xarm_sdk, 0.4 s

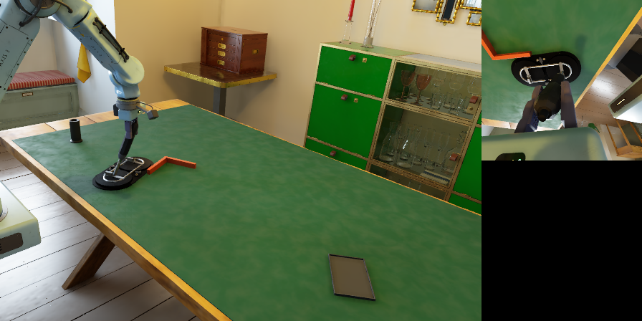R 513 -6 191, 2 1 -100, -87 -50 -2, 28. Base. Camera -91 -993 640, 69 59 -42, 68 -73 8
arm.set_servo_cartesian([513.0, -6.1, 191.0, -178.8, 0.0, -60.0])
arm.set_gripper_position(325)
base.move(0.0, 0.0, 0.0)

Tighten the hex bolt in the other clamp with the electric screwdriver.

arm.set_servo_cartesian([513.7, -5.3, 197.0, -178.7, 0.0, -59.9])
arm.set_gripper_position(0)
base.move(0.0, -0.1, 0.0)
